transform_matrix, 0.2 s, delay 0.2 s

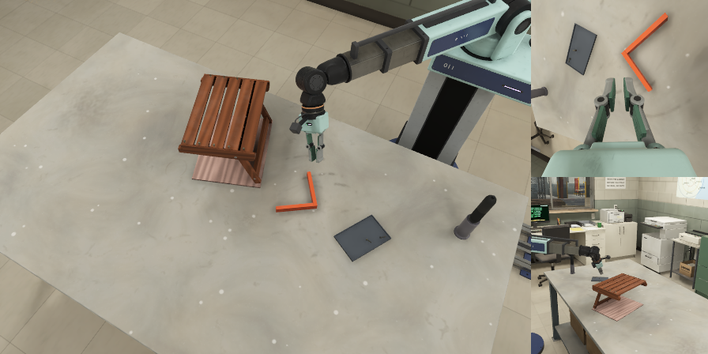R 655 -300 165, 39 35 -85, 1 -92 -38, 12. Base. Camera 1379 -60 1177, -48 -27 -83, -50 87 0
matrix: 0.921 0.012 0.389 0.655 -0.137 -0.925 0.355 -0.300 0.364 -0.380 -0.850 0.165; gripper: 0.012
base: 0.000 0.000 0.000

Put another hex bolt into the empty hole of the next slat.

matrix: 0.854 0.445 0.269 0.686 0.380 -0.887 0.260 -0.225 0.354 -0.120 -0.927 0.131
